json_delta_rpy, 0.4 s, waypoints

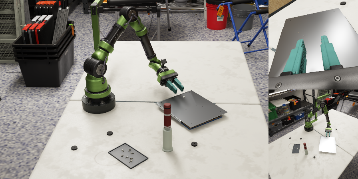R 402 38 82, 58 -77 -28, -80 -60 0, 30. Camera 422 -1718 1019, -12 87 -47, 99 11 -4

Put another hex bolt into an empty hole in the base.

{"arm": {"position": {"x": -37.3, "y": -59.4, "z": -5.4}, "rotation": {"roll": 8.0, "pitch": 6.1, "yaw": -23.0}}}
